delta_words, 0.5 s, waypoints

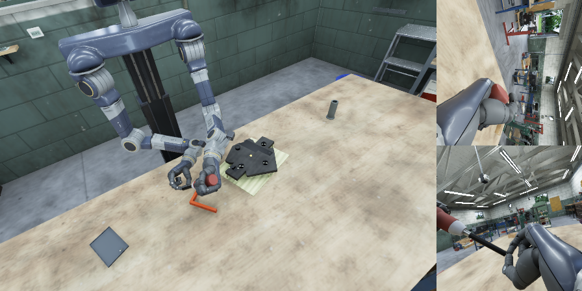R -224 664 468, 20 36 -91, -77 -52 -37, 0, tips 18 39 106, 19 51 108, 6 45 62, -10 43 56, -22 42 51. L -134 500 353, -63 -32 -71, -46 -58 67, 0, tips 36 -63 103, 20 -35 73, 5 -34 73, -9 -29 69, -20 -28 67. Base. Camera 829, -8 68 73, 99 12 0

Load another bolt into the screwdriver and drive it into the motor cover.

R left 4 down 3 away 3t501505498i501497497m500500500r500500500l501499501 L right 0 tipaway 0t497489493i501493480m500490480r499488477l499489481 B500500500
